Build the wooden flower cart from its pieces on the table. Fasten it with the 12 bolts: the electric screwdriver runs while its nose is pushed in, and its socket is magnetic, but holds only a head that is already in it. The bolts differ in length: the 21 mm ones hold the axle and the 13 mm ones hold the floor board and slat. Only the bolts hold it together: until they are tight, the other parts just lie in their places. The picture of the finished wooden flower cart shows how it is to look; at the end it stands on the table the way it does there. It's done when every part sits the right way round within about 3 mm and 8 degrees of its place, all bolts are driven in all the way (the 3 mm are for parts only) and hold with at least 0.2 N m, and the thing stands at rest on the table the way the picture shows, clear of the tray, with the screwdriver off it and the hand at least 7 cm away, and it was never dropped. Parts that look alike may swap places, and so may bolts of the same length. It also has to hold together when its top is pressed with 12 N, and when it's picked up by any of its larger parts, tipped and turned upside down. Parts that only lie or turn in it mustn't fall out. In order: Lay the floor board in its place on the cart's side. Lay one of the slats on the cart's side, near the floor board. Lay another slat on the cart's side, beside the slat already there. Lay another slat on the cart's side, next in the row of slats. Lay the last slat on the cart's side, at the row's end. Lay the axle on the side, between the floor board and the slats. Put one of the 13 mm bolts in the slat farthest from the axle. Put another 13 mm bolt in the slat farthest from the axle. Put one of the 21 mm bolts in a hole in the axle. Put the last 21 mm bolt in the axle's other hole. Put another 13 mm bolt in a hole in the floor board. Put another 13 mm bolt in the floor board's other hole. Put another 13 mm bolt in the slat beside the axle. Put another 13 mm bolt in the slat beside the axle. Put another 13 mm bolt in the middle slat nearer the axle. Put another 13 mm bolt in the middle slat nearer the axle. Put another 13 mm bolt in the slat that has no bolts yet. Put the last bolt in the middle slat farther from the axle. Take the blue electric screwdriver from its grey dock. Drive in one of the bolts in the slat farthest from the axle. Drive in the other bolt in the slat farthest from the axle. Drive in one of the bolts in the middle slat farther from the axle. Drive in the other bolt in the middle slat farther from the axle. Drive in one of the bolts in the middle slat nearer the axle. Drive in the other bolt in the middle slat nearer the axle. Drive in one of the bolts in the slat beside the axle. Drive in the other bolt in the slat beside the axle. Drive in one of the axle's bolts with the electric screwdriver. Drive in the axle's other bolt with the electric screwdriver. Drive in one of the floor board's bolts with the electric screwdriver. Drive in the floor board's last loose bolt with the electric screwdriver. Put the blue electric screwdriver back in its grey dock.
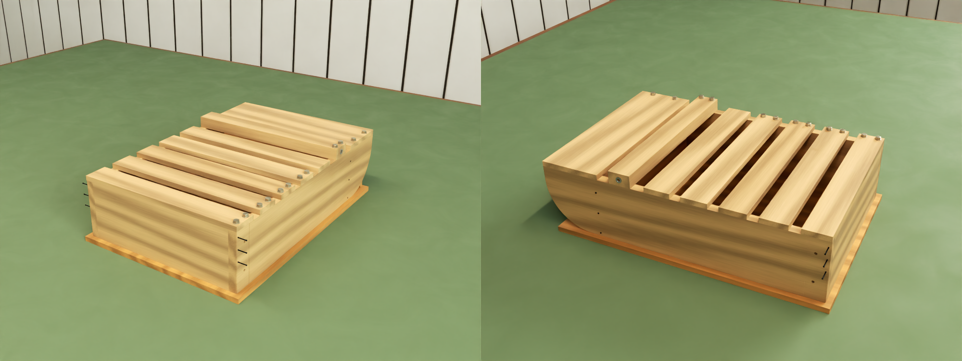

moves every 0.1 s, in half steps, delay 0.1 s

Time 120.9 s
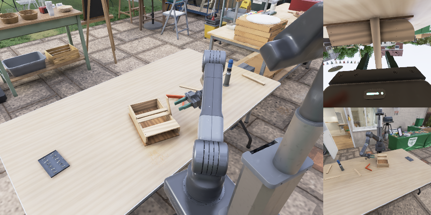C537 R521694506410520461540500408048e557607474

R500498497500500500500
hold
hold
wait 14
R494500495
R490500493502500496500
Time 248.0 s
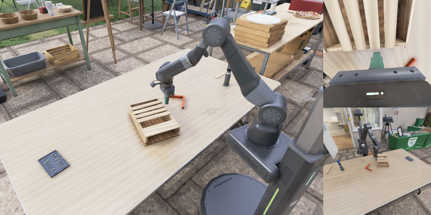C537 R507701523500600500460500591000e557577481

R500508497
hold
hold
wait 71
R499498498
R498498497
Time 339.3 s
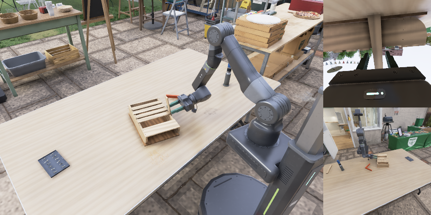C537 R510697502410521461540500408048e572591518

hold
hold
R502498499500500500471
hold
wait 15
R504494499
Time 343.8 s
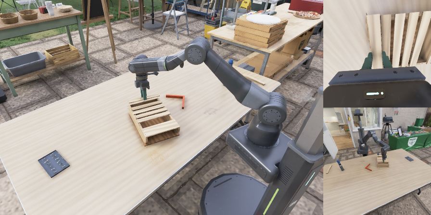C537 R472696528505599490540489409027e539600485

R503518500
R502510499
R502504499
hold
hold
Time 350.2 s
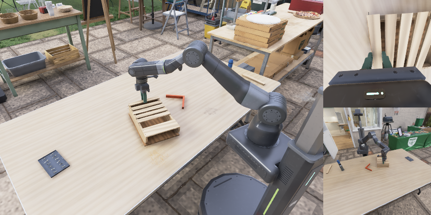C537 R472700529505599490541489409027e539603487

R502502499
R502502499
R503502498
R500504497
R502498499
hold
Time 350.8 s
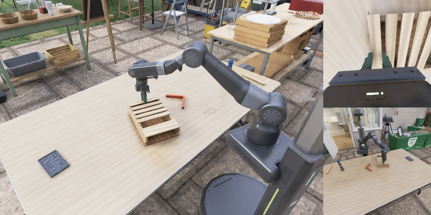C537 R472701529505599491540489409027e538603487

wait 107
R503498498
hold
R502500496
hold
R503502498
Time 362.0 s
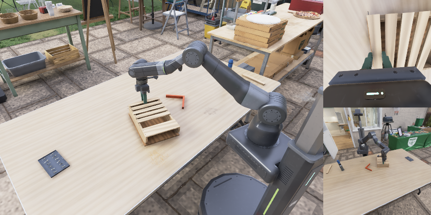C537 R472702528504599490540489409027e538603487

R503502498
R502498499500500500500
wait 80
R503498498500500500515
R503498498500500500512
hold
hold
hold
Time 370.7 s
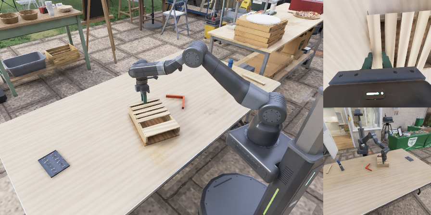C537 R472702528505599490541489409041e538603486

hold
R503494500
R503488500
R507480500
R516472501500502500500
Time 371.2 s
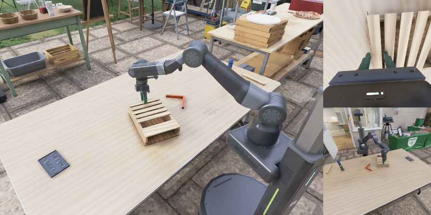C537 R472701528505599490540489409039e539603486

R530464503500506500500
R545462503501508502500
R566462505503510500500
R586466508502514499500
R600474512500516500505
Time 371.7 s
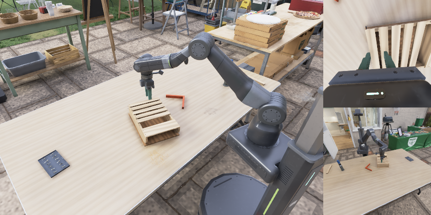C537 R481693529504600491535490407039e546591486

R608480516500518500500
R609482518503518500500
R608484521503518500500
R608488524502516499500
R607492529500516500500
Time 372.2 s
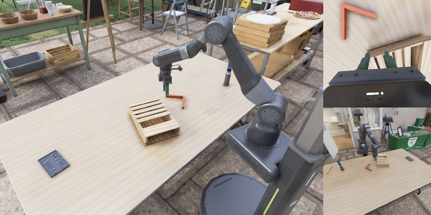C537 R509687534502600492520492402044e563575487

R604494532500518500500
R604492534502518499500
R604490534502518499500
R603490533502518499500
R603492533502518499500
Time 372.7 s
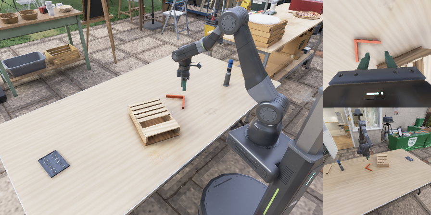C537 R539685544500600492502492400044e580565492

R601492534503516500500
R601494537503516500500
R599496538502518499500
R600498540502518499500
R603498543502518499500
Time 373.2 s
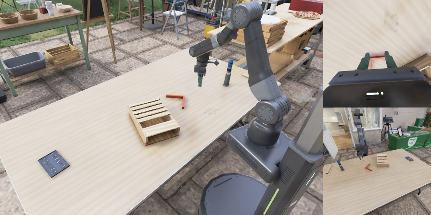C537 R566684555499600494486494401044e593562496

R604498542502518499500
R601500544502516499500
R597500545503516498500
R595502543503518498500
R595504543502518499500
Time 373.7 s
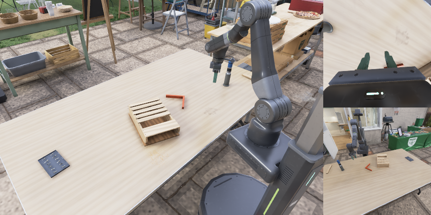C537 R590684566498600495472495404044e602562502

R597506545502518499500
R598506546502518499500
R595506549502518499500
R593508550502516499500
R591510551503516498500
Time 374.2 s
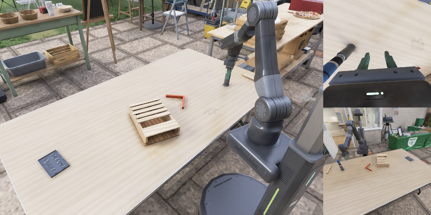C537 R618686580498600496455496411044e616567514

R593512553503518498500
R593514557502518499500
R592514558502518499500
R589512558503518498500
R588512556503518498500
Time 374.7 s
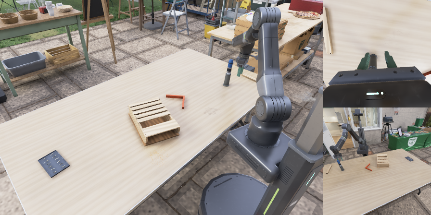C537 R640690595498600498442497419044e626575524

R588516556502516499500
R585520559502516499500
R580524560502518499500
R579526561503518498500
R577530562503518498500
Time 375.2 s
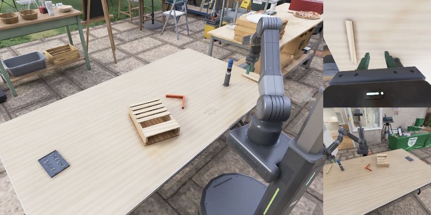C537 R665696613499600499428498430044e640594538

R570530560502516499500
R559530551502516499500
R543528540502512499500
R527526529502506499500
R513522518
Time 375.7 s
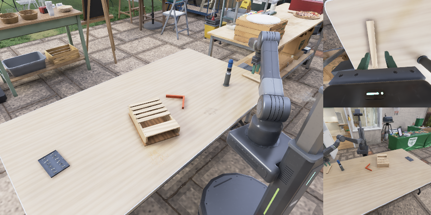C537 R680703627500600500420500440044e647612546

R506514508
R501506502
hold
hold
hold
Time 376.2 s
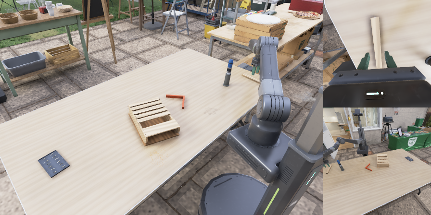C537 R682707630500600500420500440044e648618548

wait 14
R499500498
R498504497
R498512497
R498522497
R498530497
R498534497
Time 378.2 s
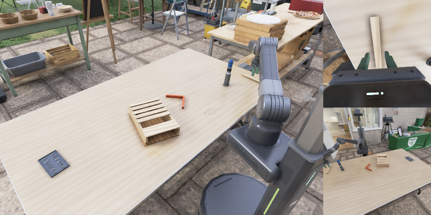C537 R682710629500600500420500441044e648619549

R497532500
R498526501
R499520498
R499512498
R499506498
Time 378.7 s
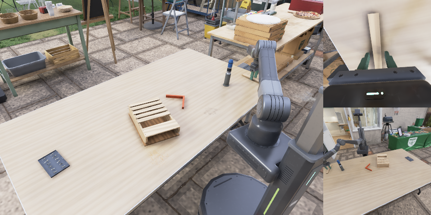C537 R682719630500600500420500441044e648625550

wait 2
R500498497500500500460
R500498497500500500460
R499498498502500499460
hold
R499496498500500500460
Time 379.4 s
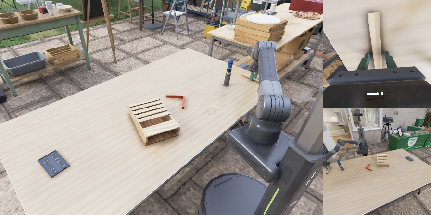C537 R682720630500600501420501441031e648625551

R500498497500500500490
R500498497500500500490
R498496497500500500490
hold
R499498498
hold
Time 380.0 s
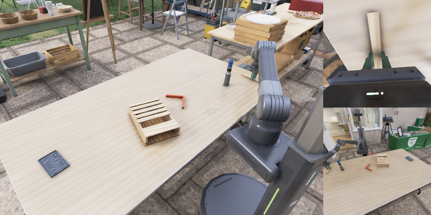C537 R682719630500600500420500441023e648625551

R500498497
hold
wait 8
R499492498
R499484498
R497472492
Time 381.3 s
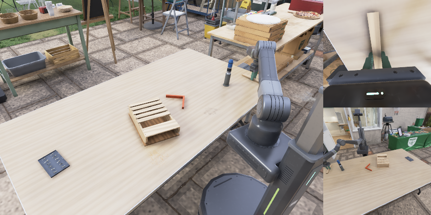C537 R682719630500600500420500441023e648625551

R495464486500498500500
R487456472500496500500
R479452458500492500500
R465450444500490500500
R454454432500486500500
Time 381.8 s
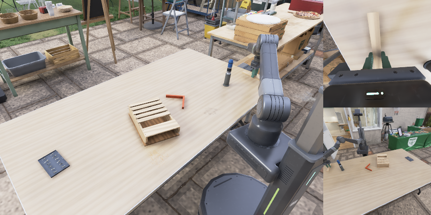C537 R679709623500600501422501437023e645607544

R442460423499484498500
R437464417499484498500
R434468419498484501500
R434468422498484501500
R429472423498484501500
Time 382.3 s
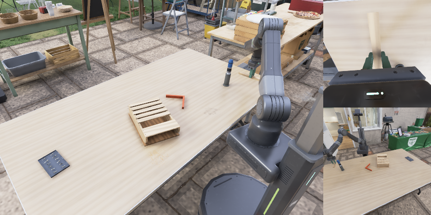C537 R665700605501600501431501428023e638587534

R425472421500484500500
R425474421500482500500
R424476422500482500500
R424476427498484501500
R424476430498484501500
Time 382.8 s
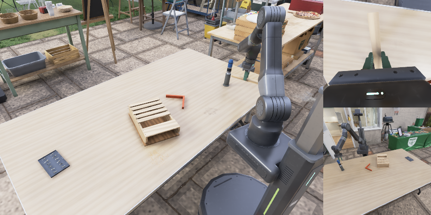C537 R645694584501600501443501418023e627571519

R423478431498484501500
R421480429500484500500
R421484429500484500500
R421488429500484500500
R419488429498484501500
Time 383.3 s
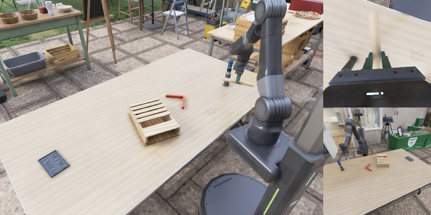C537 R623688564501600501458501409023e616559501

R414486430498482501500
R414486432498482501500
R415490437501484502500
R416492438501484502500
R416492436498484501500
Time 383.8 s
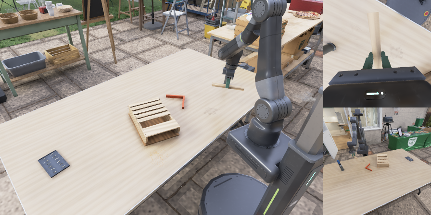C537 R602686547500600501471501404023e609555490

R417490433498484501500
R417490430498484501500
R415492431500482503500
R414496432500482503500
R415498437498484501500
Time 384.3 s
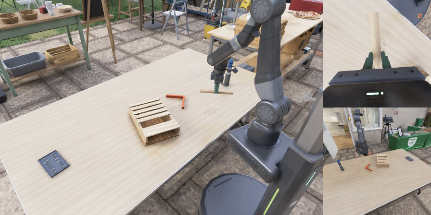C537 R578684527500600501488501401023e601551475

R414498440498484501500
R412496444498484501500
R406494446500484500500
R403496448500484500500
R403500448500484503500
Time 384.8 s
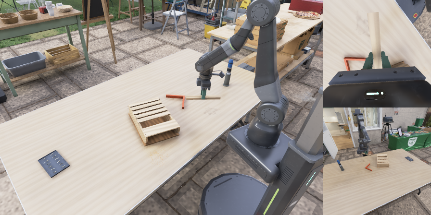C537 R554683511501600501503501400023e592552468

R405504447500484503500
R406504446498482501500
R407506447498482501500
R408504452498484501500
R406506456498484501500
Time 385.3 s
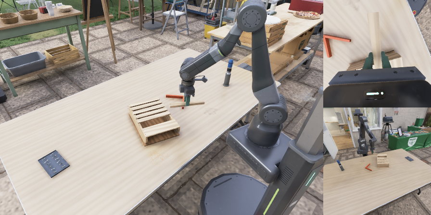C537 R530684497500600501519501402023e579557462

R406508458498484501500
R404512462500484503500
R403516465500484503500
R411522469500482500500
R422526474500482500500
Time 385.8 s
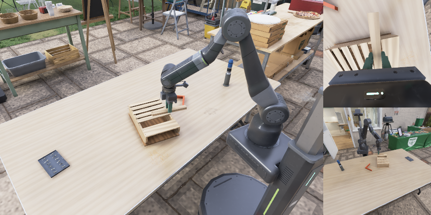C537 R504688486500600500533500406023e563566458

R441528482500488503500
R459528489
R480526493
R493522498
R500518500
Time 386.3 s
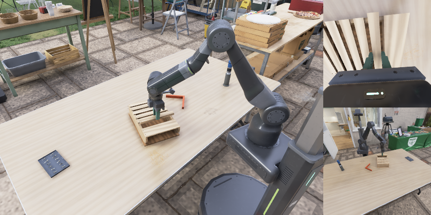C537 R492696482499600500540500408023e554573457

R503512500
R504506499
hold
hold
hold
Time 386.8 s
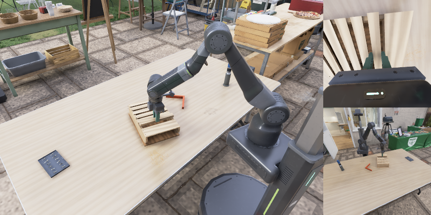C537 R492698482499600500540501408023e553574458

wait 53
R500502500
R497504500
R499506498
R502508499
R503506500
R503504500
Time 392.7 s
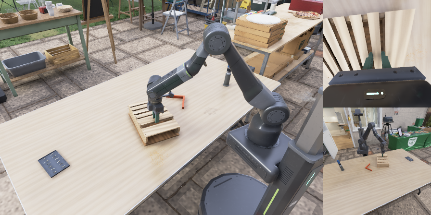C537 R491700482499600500540501408023e552575458

hold
R503502498
R503502498500500500500
R502502499
R502498499
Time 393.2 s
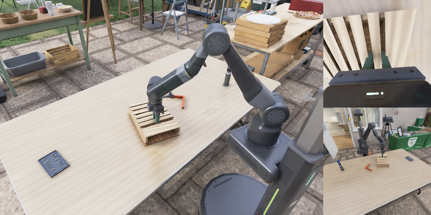C537 R491701482499600500540500408023e552575458

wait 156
R502498499500500500515
R502498499500500500512
hold
hold
hold
hold
